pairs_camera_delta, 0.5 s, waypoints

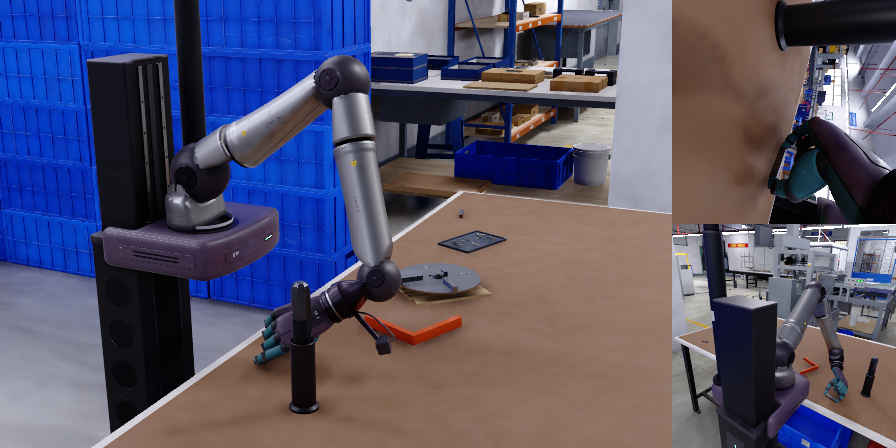R -111 229 1571, -55 47 69, -69 21 -69, 30, tips 15 16 124, 15 77 125, 6 44 66, -10 40 59, -21 41 53. Base. Camera 682, -1 -96 -29

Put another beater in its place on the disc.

position x=-2 y=-20 z=-6 grip=-15 thumb thumb_x=+1 thumb_y=+16 thumb_z=-2 index index_x=+1 index_y=-15 index_z=-2 middle middle_x=+0 middle_y=+1 middle_z=-4 ring ring_x=-1 ring_y=+2 ring_z=-2 little little_x=+0 little_y=+1 little_z=-2 | base forward=+0 left=+0 turn_left=+0.0
